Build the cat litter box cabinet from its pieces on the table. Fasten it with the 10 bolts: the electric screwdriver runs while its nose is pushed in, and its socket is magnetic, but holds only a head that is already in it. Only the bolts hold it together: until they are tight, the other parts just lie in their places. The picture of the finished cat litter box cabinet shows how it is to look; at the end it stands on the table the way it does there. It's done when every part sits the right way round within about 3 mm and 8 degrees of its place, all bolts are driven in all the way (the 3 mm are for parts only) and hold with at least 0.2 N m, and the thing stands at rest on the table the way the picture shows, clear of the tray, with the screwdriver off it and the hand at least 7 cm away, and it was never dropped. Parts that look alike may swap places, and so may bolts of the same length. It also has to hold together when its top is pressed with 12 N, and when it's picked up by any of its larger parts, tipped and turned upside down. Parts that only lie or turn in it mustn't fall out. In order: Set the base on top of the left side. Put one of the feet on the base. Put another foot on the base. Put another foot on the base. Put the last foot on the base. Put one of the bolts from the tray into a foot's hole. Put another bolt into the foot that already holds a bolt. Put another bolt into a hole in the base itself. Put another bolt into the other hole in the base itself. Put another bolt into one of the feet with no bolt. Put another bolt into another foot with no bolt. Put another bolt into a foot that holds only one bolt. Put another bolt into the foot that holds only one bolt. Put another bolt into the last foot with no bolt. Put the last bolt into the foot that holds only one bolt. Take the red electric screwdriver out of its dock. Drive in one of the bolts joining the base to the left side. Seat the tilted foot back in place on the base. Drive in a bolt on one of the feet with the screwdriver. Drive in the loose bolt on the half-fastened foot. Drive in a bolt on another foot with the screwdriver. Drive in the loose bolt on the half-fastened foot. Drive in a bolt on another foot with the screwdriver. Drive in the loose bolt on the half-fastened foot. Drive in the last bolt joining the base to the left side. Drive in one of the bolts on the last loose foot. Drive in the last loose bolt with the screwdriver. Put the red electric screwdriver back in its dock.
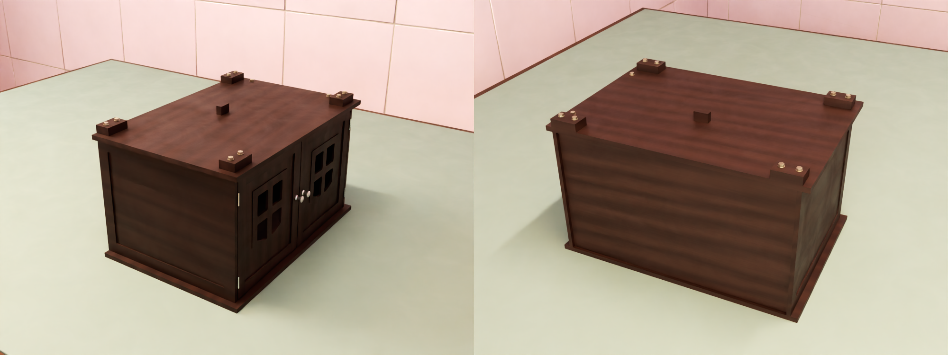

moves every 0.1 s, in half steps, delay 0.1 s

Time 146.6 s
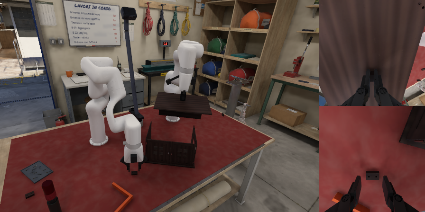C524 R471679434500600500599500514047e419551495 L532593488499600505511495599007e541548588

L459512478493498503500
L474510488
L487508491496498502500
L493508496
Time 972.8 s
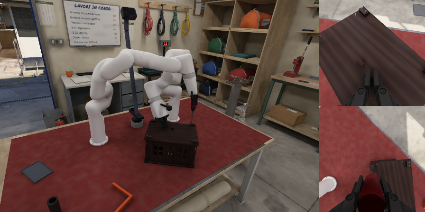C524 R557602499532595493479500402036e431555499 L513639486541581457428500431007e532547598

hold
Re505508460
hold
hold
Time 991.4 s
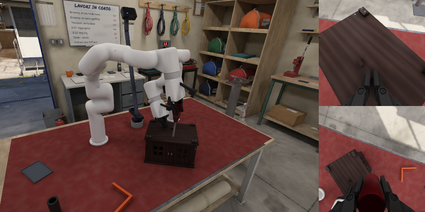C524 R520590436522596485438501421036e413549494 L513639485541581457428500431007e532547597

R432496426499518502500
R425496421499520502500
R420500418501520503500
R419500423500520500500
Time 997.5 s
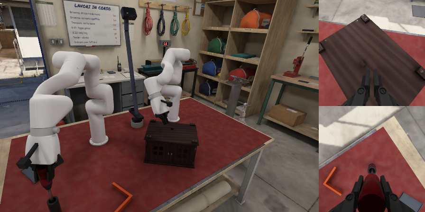C524 R398632370500594467400500501036e399548492 L514631486540581457427500431007e533547602

R501554498 L548470518504496508500
R502560501 L568478528505494511500
R501552503 L583480534507492512500e522510558
R502532501 L587486536508492513500
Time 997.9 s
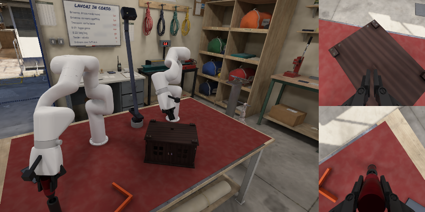C524 R398644370500594467400500501036e398549487 L527626491536585462430498428007e536549613

R500516500 L586488537508494513500
R500516500 L583492538508494513533
R499512502 L586488540508492513500
R500506500 L586486545508492513500
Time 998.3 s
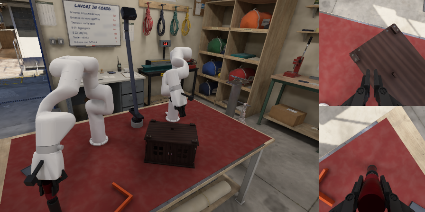C524 R398647370500594467400500501036e398550486 L544623499530590468434495425015e539551622

L587484553508492513500
L583486555509492511500e513520542
L579484557509492511500
L573486560509492511500
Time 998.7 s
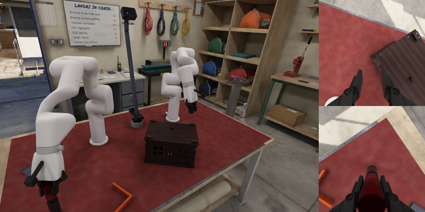C524 R398648370500594466400500501036e398550486 L562621510523594475438495421040e541556631

L571482566509492511500
L568482571509492511500
L567482573509492511500e499520531
L561486567509492511500
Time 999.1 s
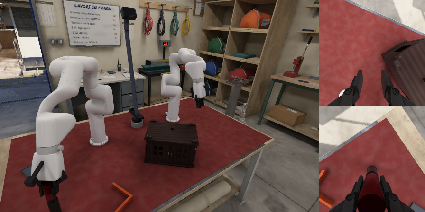C524 R398648370500594466400500501036e398550486 L576617524517597481443494418040e540560639

L560486573511492509500
L556482578511492509500
L555480587512490511500
L546482586512492511500e490512515
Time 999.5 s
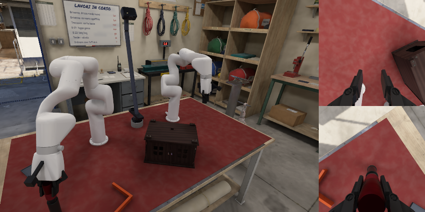C524 R398648370500594466400500501036e398550486 L588614541510599489448495415040e537564644

L542484585512492511500
L540482584511492509500
L532482579511492509500
L529482569510492507500e492504504
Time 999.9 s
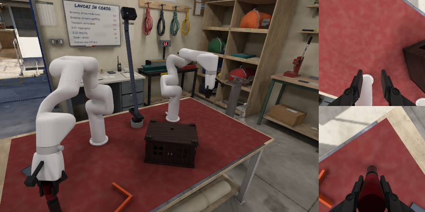C524 R398648370500594466400500501036e398550486 L595610558503600495453497412040e535566647

L521488555508494506500
L515492539507496504500
L507496519
hold
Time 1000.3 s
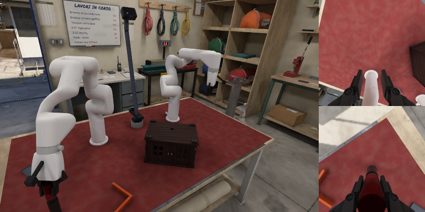C524 R398648370500594466400500501036e398550486 L599609566500600499456499410040e534567647

hold
hold
hold
hold
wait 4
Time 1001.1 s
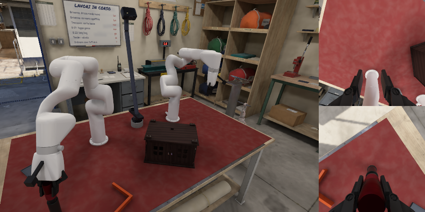C524 R398648370500594466400500501036e398550486 L599609566500600500456500410040e534567647

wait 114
R499502502503500499518
hold
hold
hold
R500500500
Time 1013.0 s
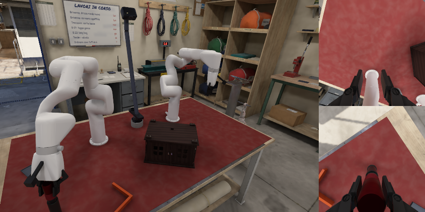C524 R398648370500595467400500501053e398550485 L599609566500600500456500410040e534567647

hold
R501492498
R501482498
R501460498
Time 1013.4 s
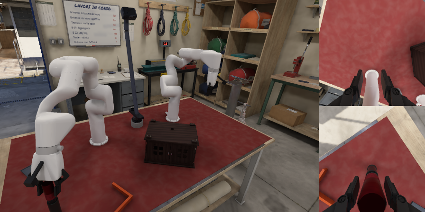C524 R398646370500595467400500501054e398550486 L599609566500600500456500410040e534567647

R500442500
R499428497
R497428498
R498438499
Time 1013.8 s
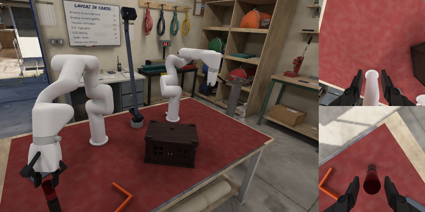C524 R398633370500594467400500501054e399548491 L599609566500600500456500410040e534567647

R498454499
R502474501
R500488500
hold
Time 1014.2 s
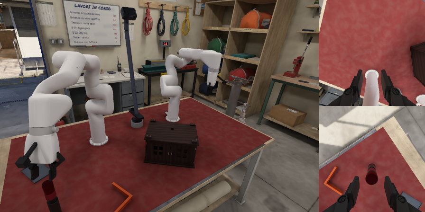C524 R398626370500594467400500501054e399548493 L599609566500600500456500410040e534567647

hold
hold
hold
hold
